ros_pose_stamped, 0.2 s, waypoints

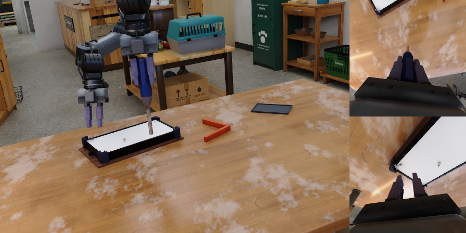R 451 9 98, 20 20 -96, -80 60 -4, 27. L 400 339 306, 0 1 -100, -83 56 0, 30. Base. Camera 867 1295 583, -47 -81 -35, -84 53 -10
right_pose: {position: {x: 0.4510, y: 0.0091, z: 0.0977}, orientation: {x: -0.443, y: 0.885, z: 0.046, w: 0.137}}
right_gripper: {position: 0.0271}
left_pose: {position: {x: 0.4001, y: 0.3394, z: 0.3061}, orientation: {x: -0.469, y: 0.883, z: 0.004, w: 0.004}}
left_gripper: {position: 0.0297}
base: {forward: 0.0000, left: 0.0000, turn_left: 0.000}

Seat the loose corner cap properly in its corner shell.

right_pose: {position: {x: 0.4700, y: -0.0064, z: 0.0972}, orientation: {x: -0.467, y: 0.882, z: 0.019, w: 0.065}}
left_pose: {position: {x: 0.4004, y: 0.3397, z: 0.3073}, orientation: {x: -0.469, y: 0.883, z: 0.003, w: 0.004}}
left_gripper: {position: 0.0000}
